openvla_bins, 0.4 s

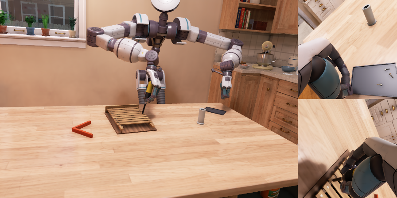R -11 -6 1431, -48 86 17, 52 43 -74, 19, tips 22 40 152, 34 77 154, 9 80 154. L 533 1 1684, -7 96 29, 6 -28 96, 0, tips 24 -50 133, 28 -64 135, 9 -55 88. Base. Camera 539, 8 -95 -29

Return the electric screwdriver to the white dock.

133 128 131 120 124 140 8 128 128 128 128 128 128 128 128 128 128 128 128 128 128 128 0 128 128 128 128 128 128 128 128 128 128 128 128
